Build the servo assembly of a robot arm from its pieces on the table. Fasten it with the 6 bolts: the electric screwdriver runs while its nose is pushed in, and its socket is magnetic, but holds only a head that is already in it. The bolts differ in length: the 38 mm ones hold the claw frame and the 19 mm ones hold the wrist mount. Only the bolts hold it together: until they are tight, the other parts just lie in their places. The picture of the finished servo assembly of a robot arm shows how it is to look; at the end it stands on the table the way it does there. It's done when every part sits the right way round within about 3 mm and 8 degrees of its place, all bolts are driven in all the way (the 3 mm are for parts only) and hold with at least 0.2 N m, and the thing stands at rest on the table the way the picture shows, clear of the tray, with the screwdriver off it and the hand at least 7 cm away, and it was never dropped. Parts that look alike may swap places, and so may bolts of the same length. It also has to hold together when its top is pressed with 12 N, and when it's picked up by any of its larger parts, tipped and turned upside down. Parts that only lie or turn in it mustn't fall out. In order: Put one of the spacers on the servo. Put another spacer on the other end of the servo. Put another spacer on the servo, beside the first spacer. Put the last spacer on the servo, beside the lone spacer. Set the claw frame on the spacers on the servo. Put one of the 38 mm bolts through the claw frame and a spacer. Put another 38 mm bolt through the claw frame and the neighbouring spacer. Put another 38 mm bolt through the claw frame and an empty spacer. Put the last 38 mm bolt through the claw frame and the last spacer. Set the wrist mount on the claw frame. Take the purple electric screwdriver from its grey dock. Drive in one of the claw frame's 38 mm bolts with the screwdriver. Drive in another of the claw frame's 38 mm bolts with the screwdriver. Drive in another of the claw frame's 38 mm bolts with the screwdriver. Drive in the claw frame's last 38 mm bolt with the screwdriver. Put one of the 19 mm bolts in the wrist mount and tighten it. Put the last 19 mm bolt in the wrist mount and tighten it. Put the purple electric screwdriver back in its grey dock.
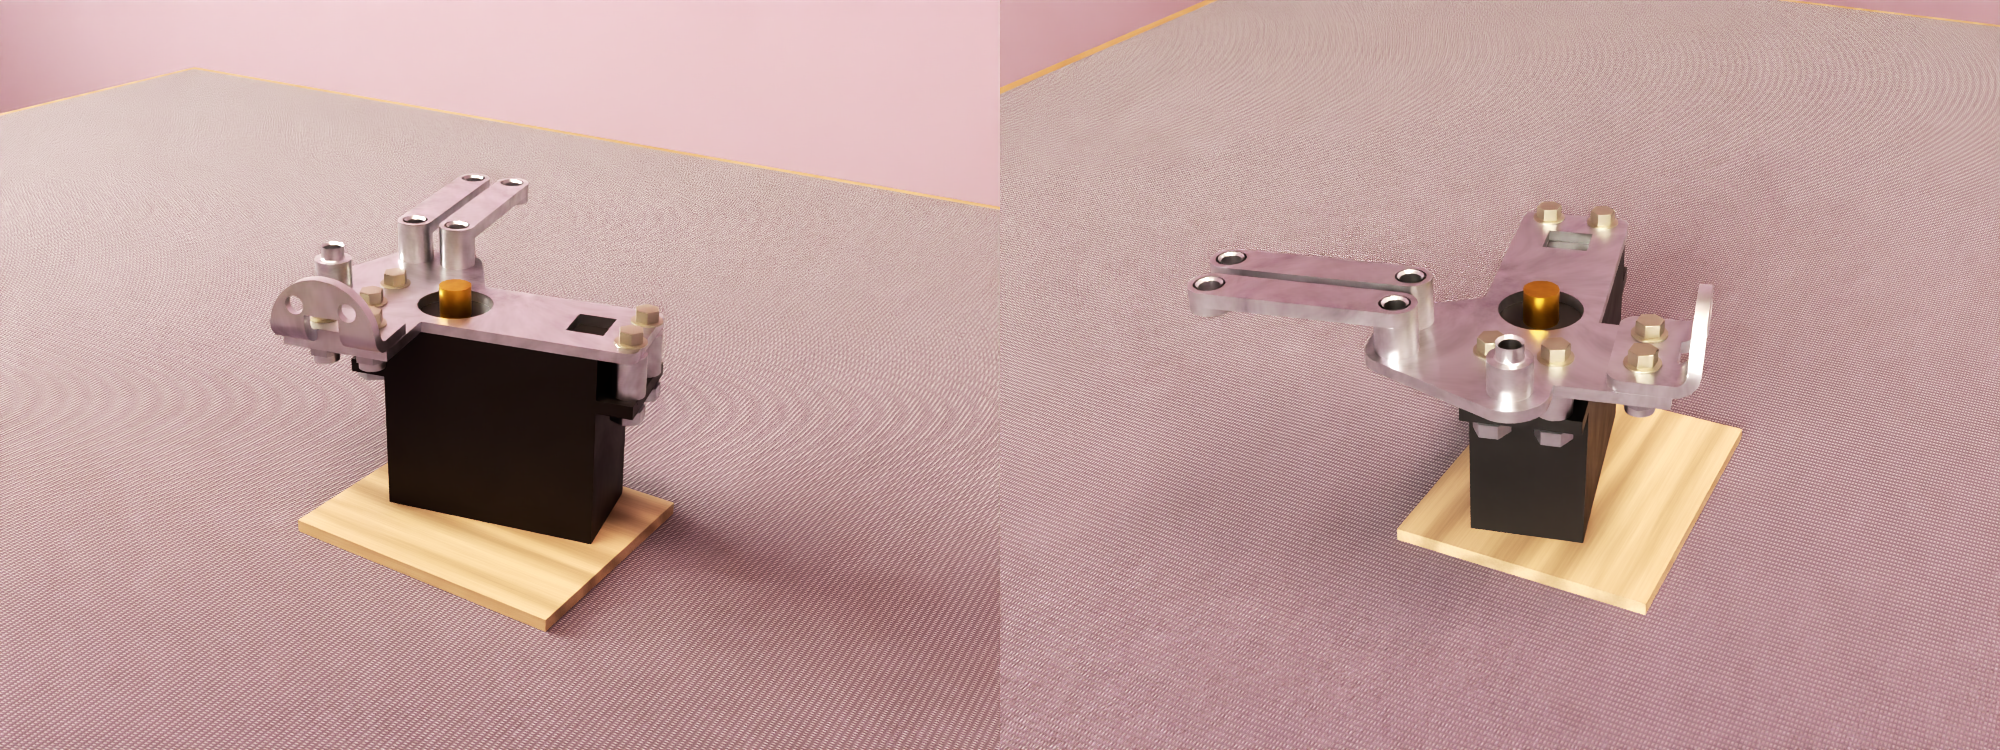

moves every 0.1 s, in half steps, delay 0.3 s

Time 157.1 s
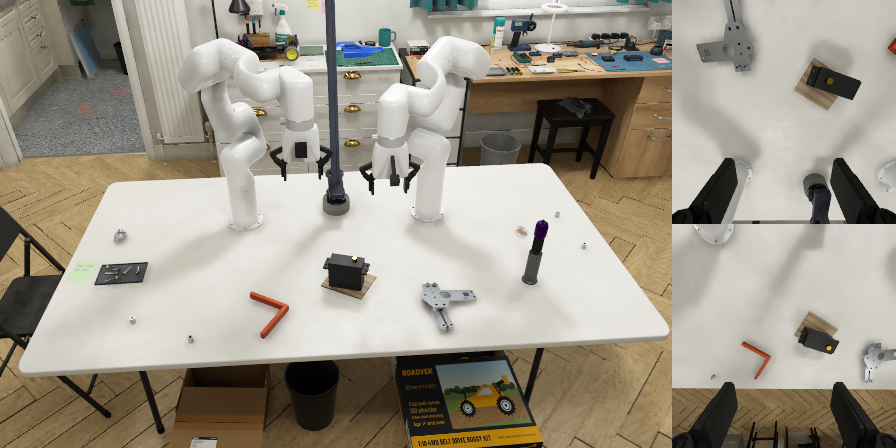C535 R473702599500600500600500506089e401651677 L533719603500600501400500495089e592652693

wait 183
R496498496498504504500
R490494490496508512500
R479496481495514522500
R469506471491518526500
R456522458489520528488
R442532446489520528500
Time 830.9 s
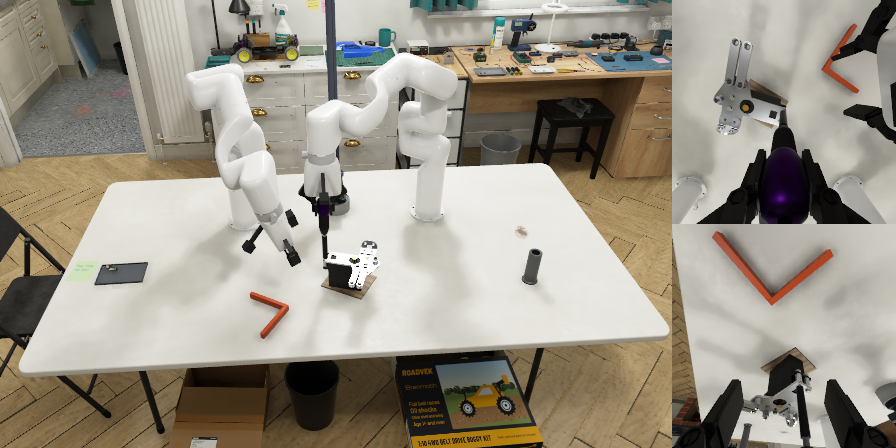C535 R461746568527596512460500592080e412653656 L486722587499600499400499495035e562655663

hold
hold
L502512502
L502514502
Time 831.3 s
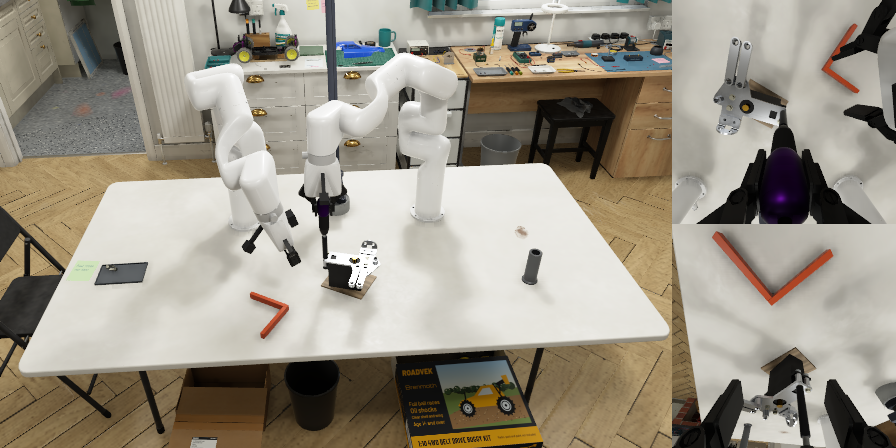C535 R461746568527596512460500592080e412653656 L486722587499600499400499495035e562655664

hold
hold
hold
L502514500
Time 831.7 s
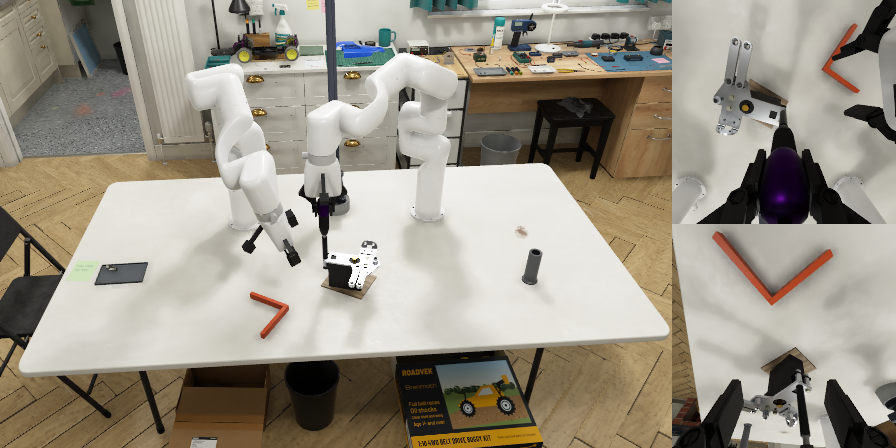C535 R461746568527596512460500592080e412653656 L486723587499600499400499495035e562655664

hold
hold
L504512502
hold
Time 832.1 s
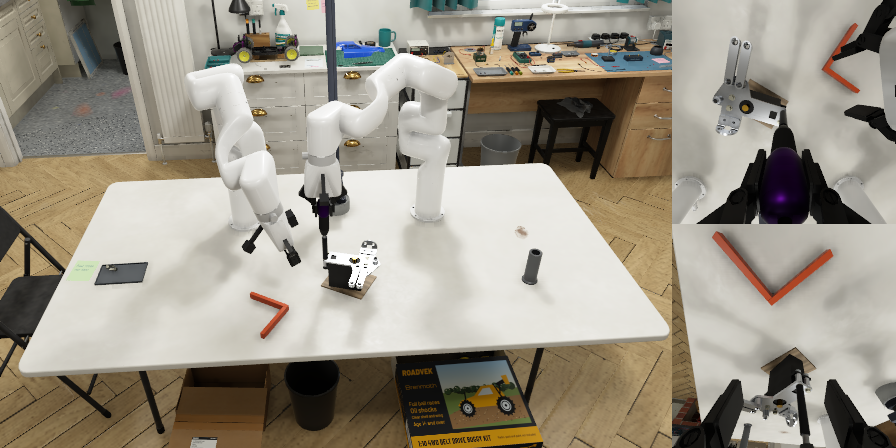C535 R461746568527596512460500592080e412653656 L486723587499600499400499495035e562655663

L502510502
hold
hold
L500512502
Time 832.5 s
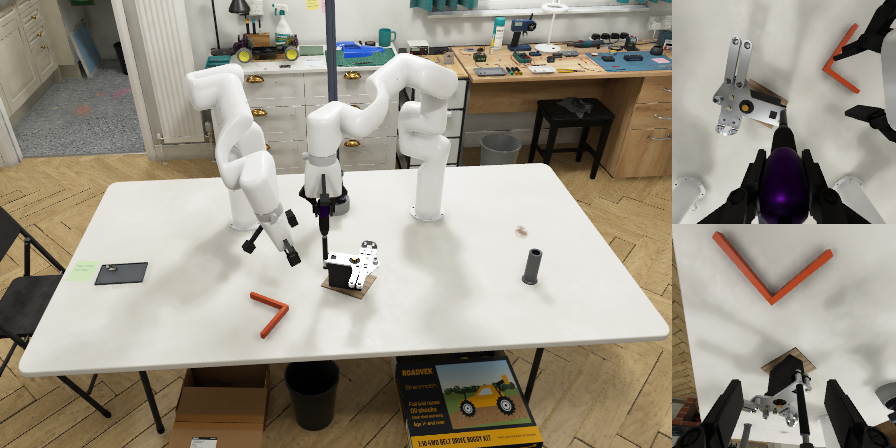C535 R461746568527596512460500592080e412653656 L486723587499600499400499495035e562655664

hold
hold
hold
L502512502
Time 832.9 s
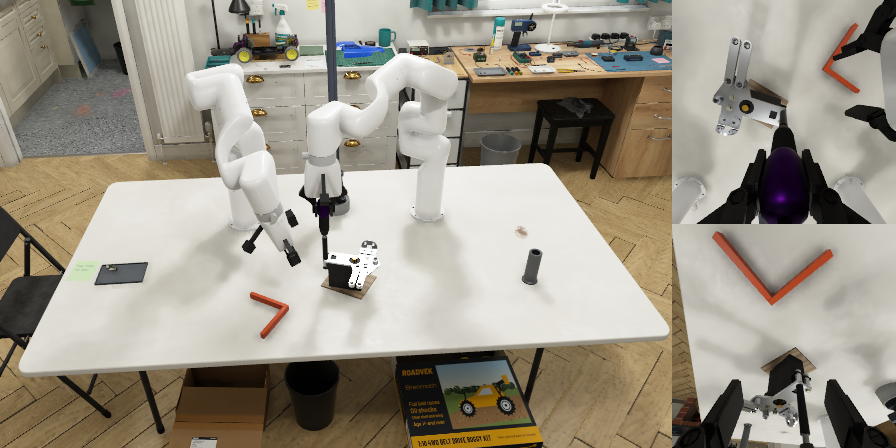C535 R461746568527596512460500592080e412653656 L486723587499600499400499495035e562655663

hold
L502510502502500502500
L504508502500500504500
L504506502500500506500
L502504502
L500496502
L498482502
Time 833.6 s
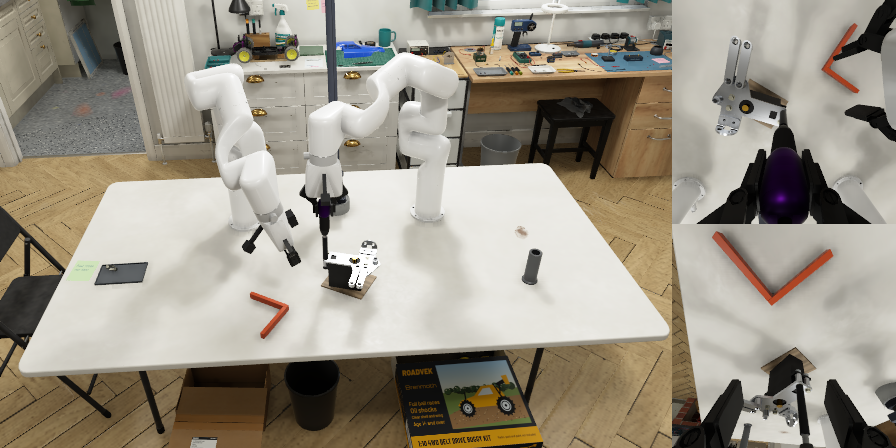C535 R461746568527596512460500592080e412653656 L487723587498600499400498495035e563654665

L496478502
L496478500
hold
hold
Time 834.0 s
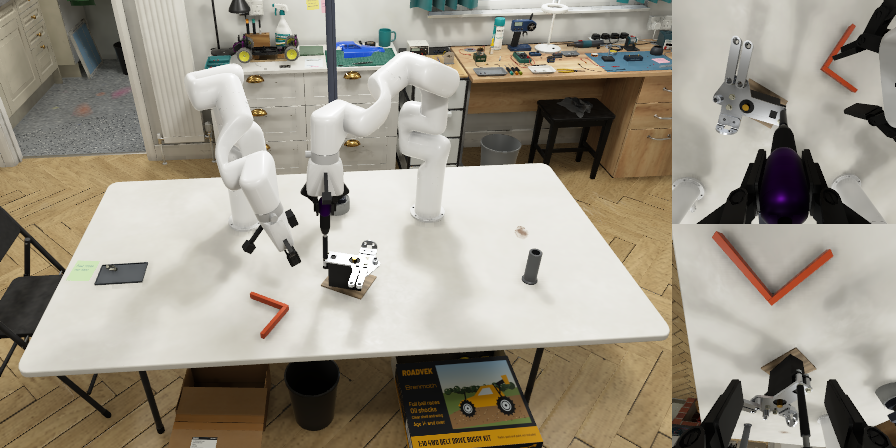C535 R461746568527596512460500592080e412653656 L486720587496600499400496495035e563654665

hold
hold
L502488500
L502476500
L505474514500500498500
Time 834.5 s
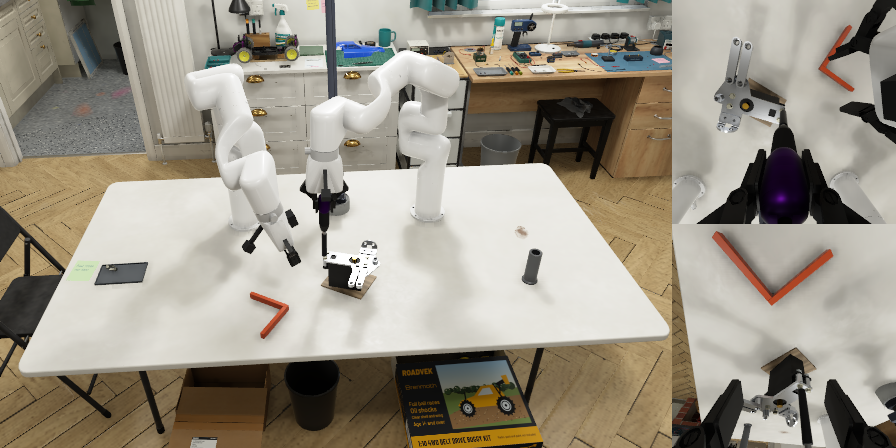C535 R461746568527596512460500592080e412653656 L486720587497600499400496495035e563654665

L507486536500500496500
L503502538
L501514520500500498500
L504516506
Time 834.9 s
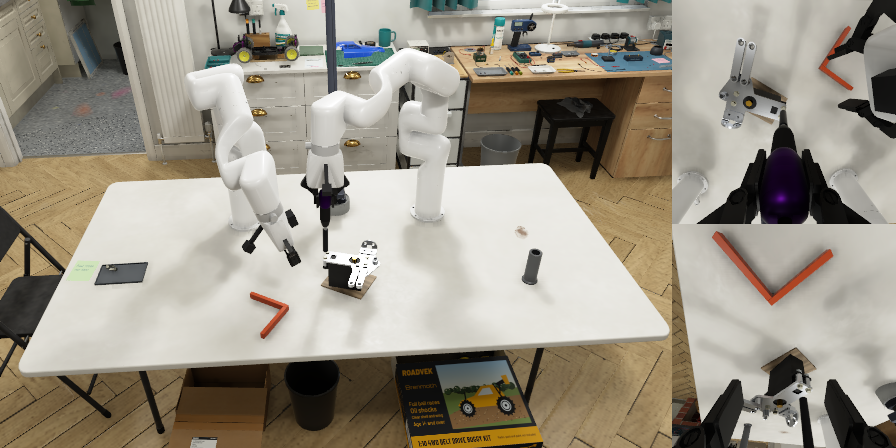C535 R461746568527596512460500592080e412653656 L487716591498600499400498495035e565653667

hold
hold
L500498500
hold
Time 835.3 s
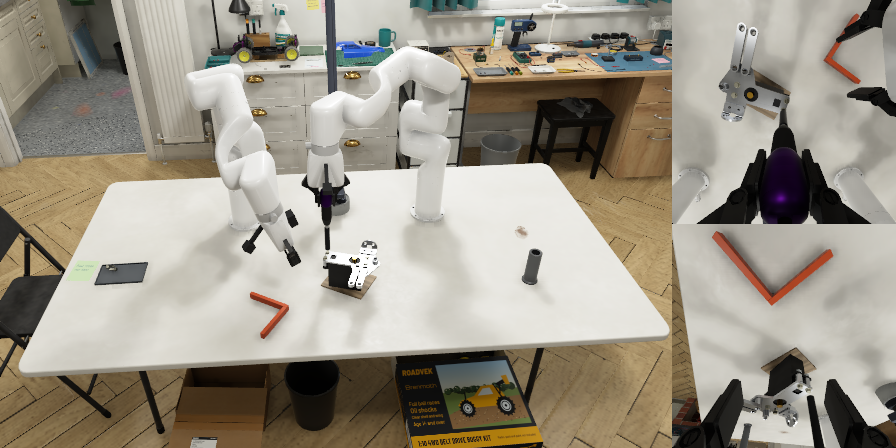C535 R461746568527596512460500592080e412653656 L488719594499600499400499495035e565653669

hold
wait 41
L500498500500494500500
L498502500498480500500
L498506498498468500500
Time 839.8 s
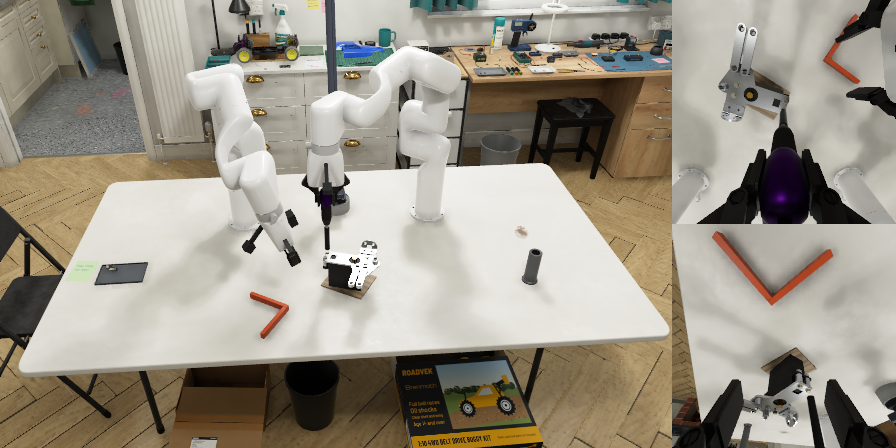C535 R461746568527596512460500592080e412653656 L488719594499600499400499495035e565653669

L500508500498464500500
L500508498500468500500
L500506500
L500506500500502500500
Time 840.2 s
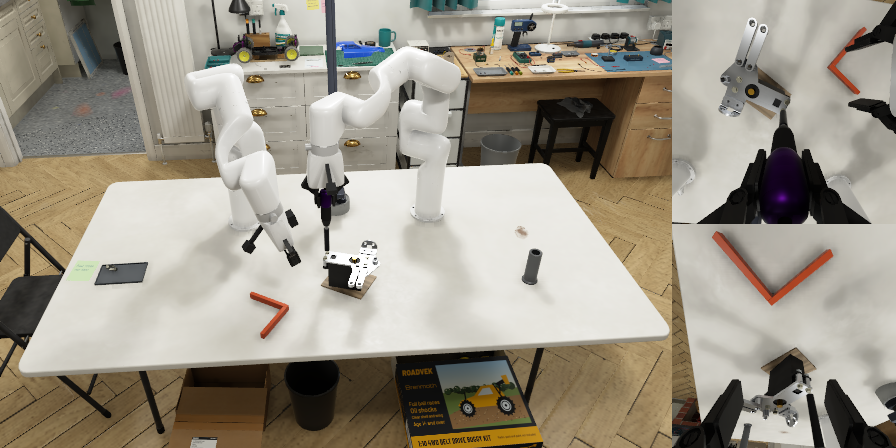C535 R461746568527596512460500592080e412653656 L488720593499600498403499475035e565653669

L500502500500520500500
L500502500500532500500
L500502500500536500500
L500500500500536500500
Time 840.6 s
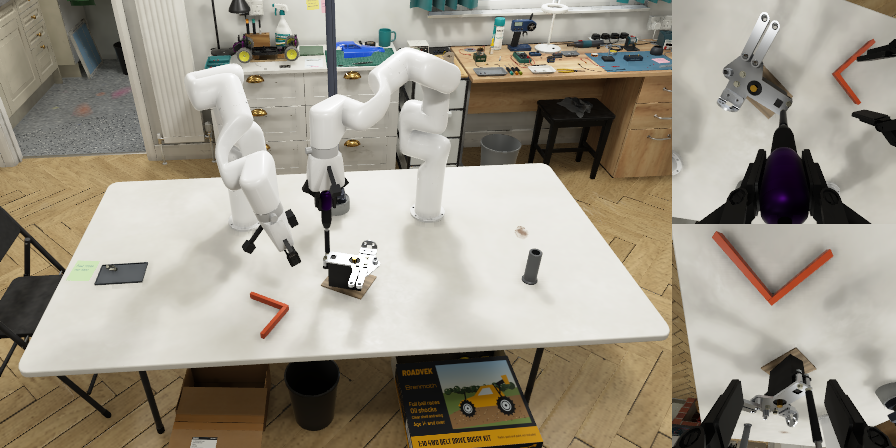C535 R461746568527596512460500592080e412653656 L488721593499600498403499474035e565653669

L500500500500538500500
L502500500500538500500
L500500500500538500500
L500498500500536500500
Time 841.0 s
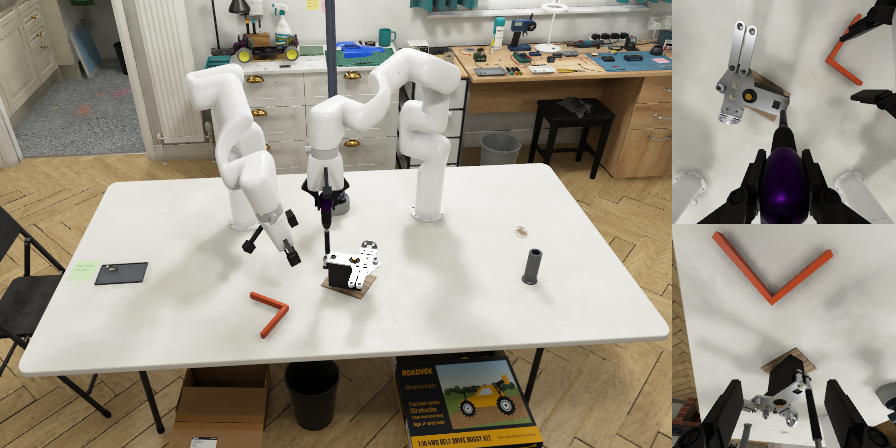C535 R461746568527596512460500592080e412653656 L488722593499600499400499501035e565653669

L500498500500536500500
L500500500500532500500
L500502500
L502504500
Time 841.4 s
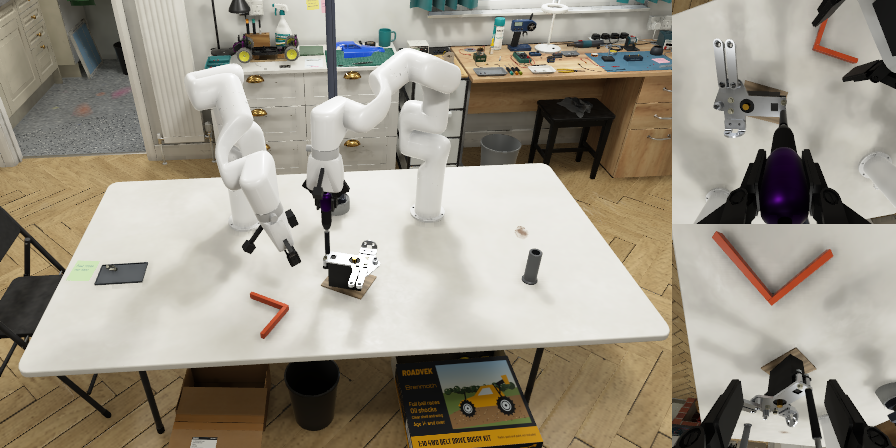C535 R461746568527596512460500592080e412653656 L488722593498600499404499529035e566653669

L502508500500500500500
L502510500
L502512500
hold
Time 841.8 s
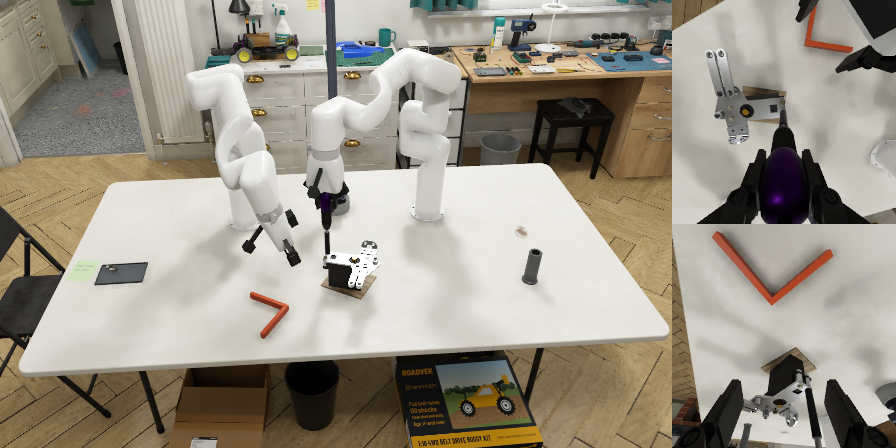C535 R461746568527596512460500592080e412653656 L488722593498600499407499536035e566653669

L502510500
L500510500
hold
hold
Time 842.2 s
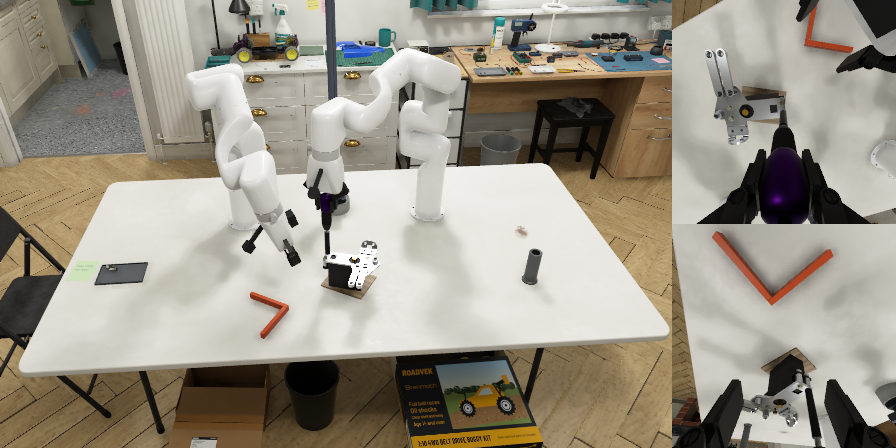C535 R461746568527596512460500592080e412653656 L488723593498600499406499535035e566653669

L500510500
hold
L500512500
hold
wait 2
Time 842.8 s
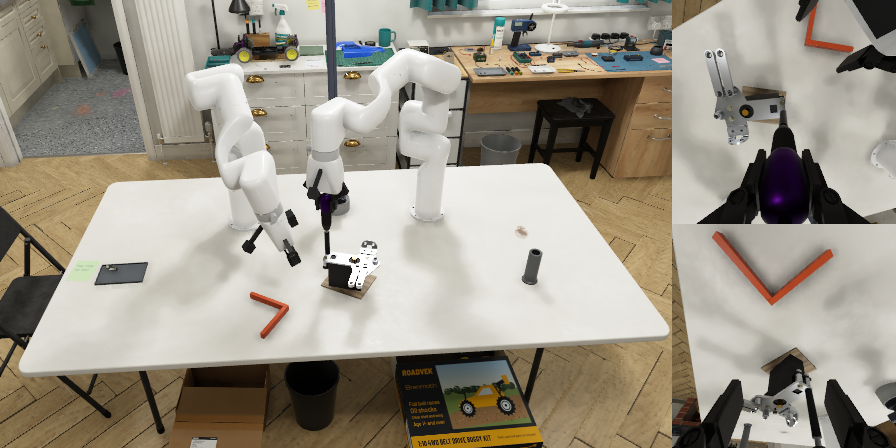C535 R461746568527596512460500592080e412653656 L487723593499600499407499536035e565653669

L502512500
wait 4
L502508500502500502500
L502504500502500506500
L502504500
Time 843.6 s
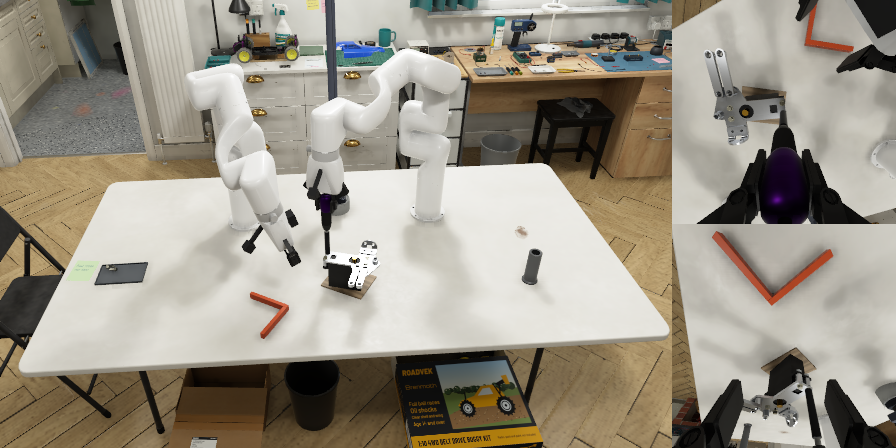C535 R461746568527596512460500592080e412653656 L487723593499600499407499536035e565653669

L500504500502500504500
L498494502
L498478502
L498474504
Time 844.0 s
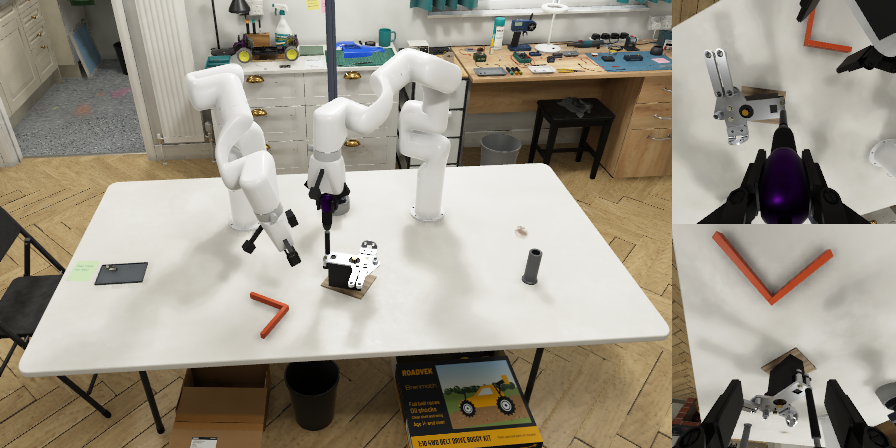C535 R461746568527596512460500592080e412653656 L488723593497600500407497536035e566653669

hold
hold
hold
L500496498
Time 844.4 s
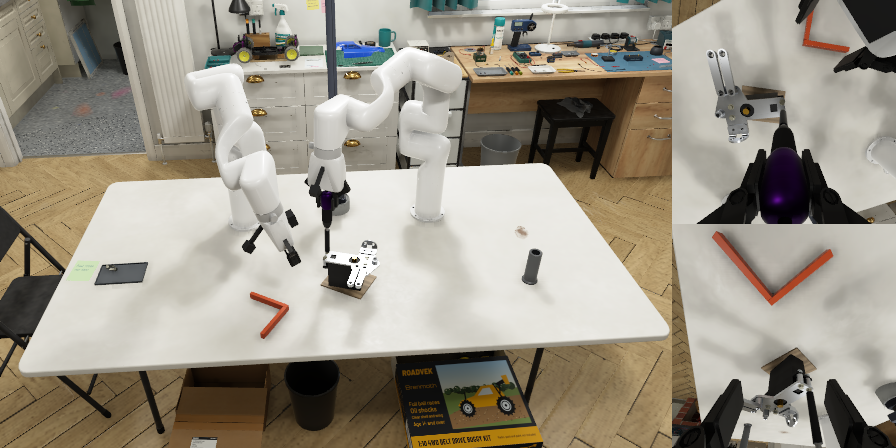C535 R461746568527596512460500592080e412653656 L488719593496600501407496536035e566653670

hold
L502488498
L508474496500498500500
L530472489500488500500
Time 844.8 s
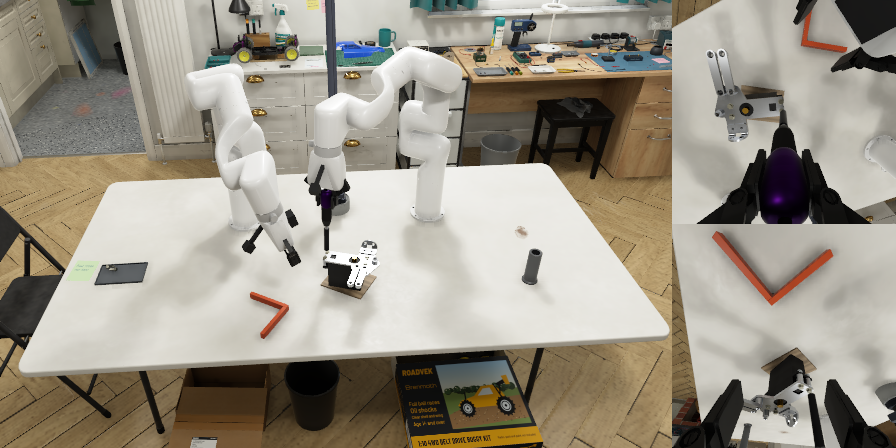C535 R461746568527596512460500592080e412653656 L488719593496600501407496536035e566653669

L557484484500476498500
L577496477498470498500
L579496477498468498500
L579496477498468498500
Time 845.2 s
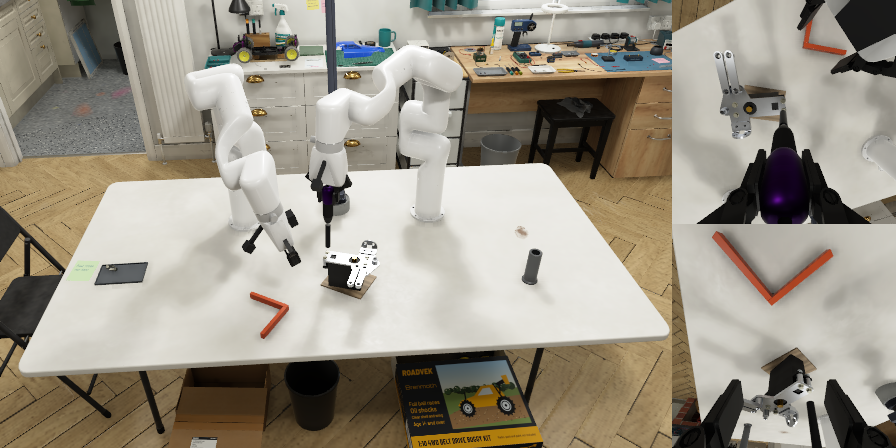C535 R461746568527596512460500592080e412653656 L492715592496600501405496530035e568652671

L579500479500468498500
L565502484500474498500
L544508490500482498500
L520510497500492498500
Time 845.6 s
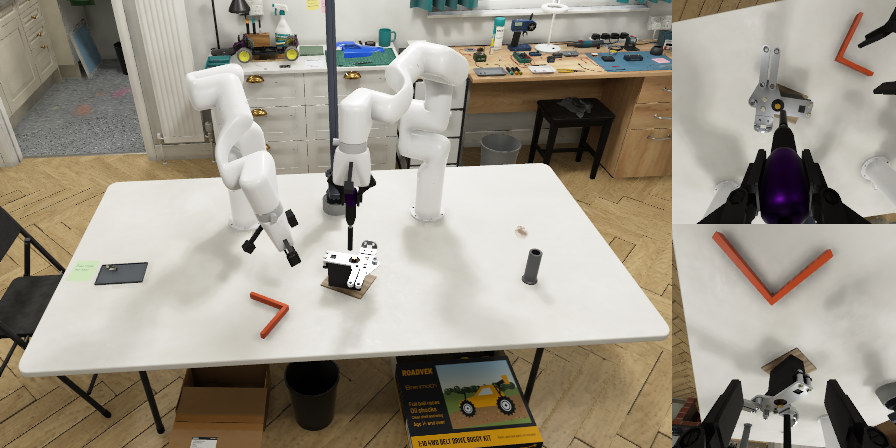C535 R461746568527596512460500592080e412653656 L509715587497600499400498507035e573651677

L508504498
L502498498
hold
hold
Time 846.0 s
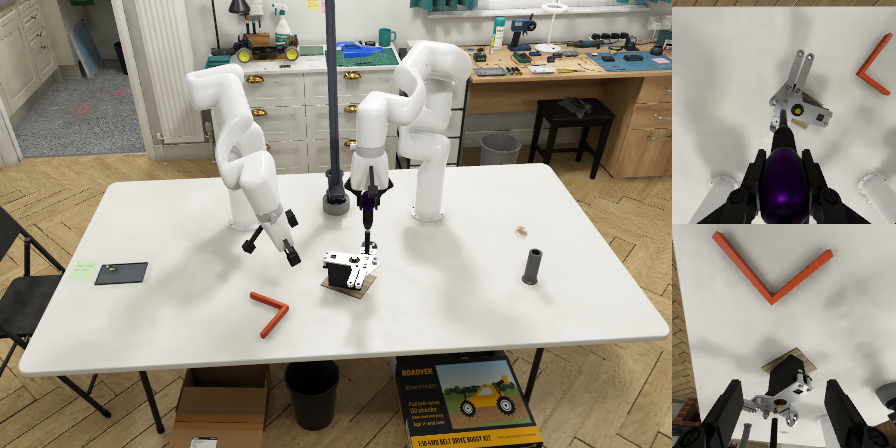C535 R461746568527596512460500592080e412653656 L518717585499600498400499495035e574651678

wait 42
L498500502
L496504504
L494506506500500498500
L494504504
hold
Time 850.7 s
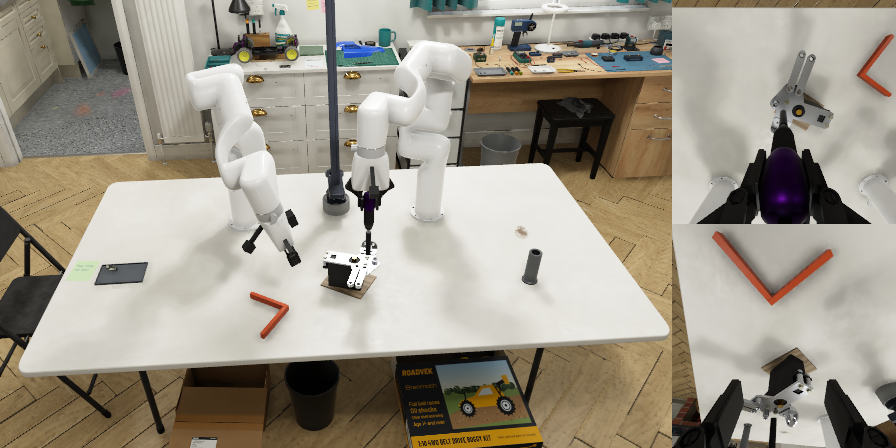C535 R461746568527596512460500592080e412653656 L518717585499600498400499495035e574651679

hold
hold
hold
hold
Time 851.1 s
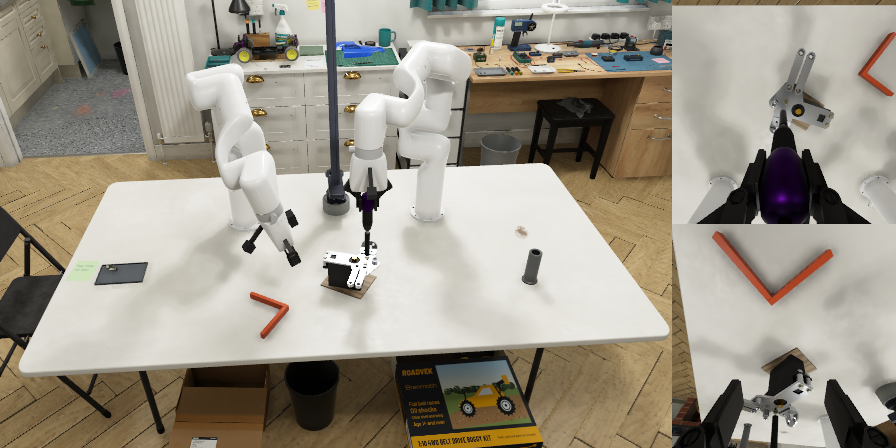C535 R461746568527596512460500592080e412653656 L517718586500600498400499495035e573651678

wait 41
L500500500
L502502498
hold
L502502500
L500504500
L500504500
L498504500
